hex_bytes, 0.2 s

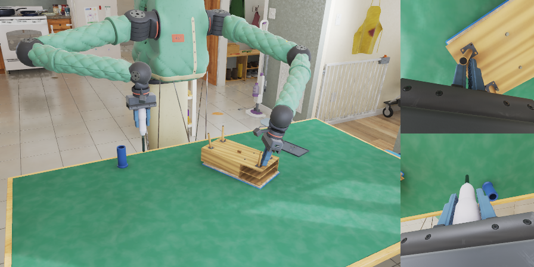R -223 535 1256, 0 100 0, -89 0 -45, 35. L 279 671 1200, -23 97 0, -11 -3 99, 6. Base. Camera 766, 1 42 91, 100 -2 0

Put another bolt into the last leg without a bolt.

800800800800800800FF67FC80082F800800800FFF800800800
